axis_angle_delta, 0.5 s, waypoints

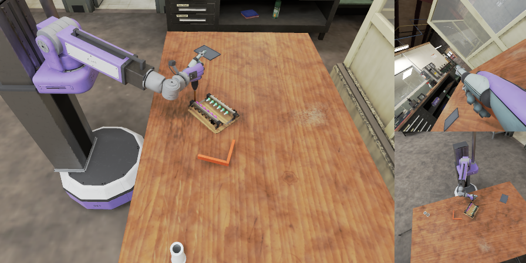R 618 -11 996, -13 99 -9, 99 13 3, 0, tips 65 95 80, 22 31 62, 6 27 63, -11 29 67, -27 37 73. Base. Camera 653 -1021 1655, -1 66 -75, 100 2 0

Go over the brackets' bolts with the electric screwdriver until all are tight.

position: 0.0 0.1 -0.3; rotation: 0.96 0.27 -0.09 0.6; thumb: -0.1 0.1 0.0; index: 0.0 0.1 -0.3; middle: 0.0 0.3 -0.8; ring: -0.1 0.1 -0.6; little: 0.0 -0.1 -0.4
base: 0.0 0.0 0.0
